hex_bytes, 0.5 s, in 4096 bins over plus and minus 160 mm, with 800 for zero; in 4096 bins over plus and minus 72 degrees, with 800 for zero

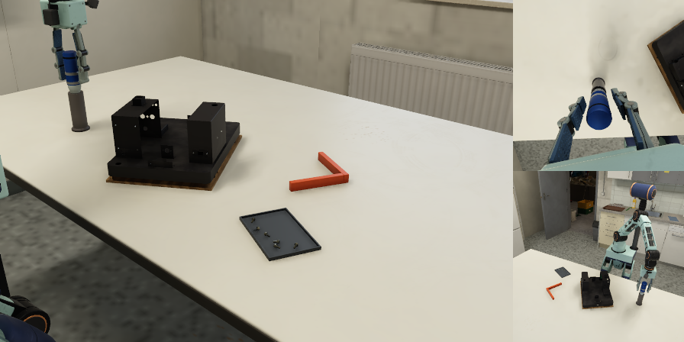R -472 362 1380, 0 100 0, 86 0 -50, 60. Base. Camera 514, 0 42 91, 100 0 0

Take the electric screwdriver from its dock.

8017FF83880080080090F800800800
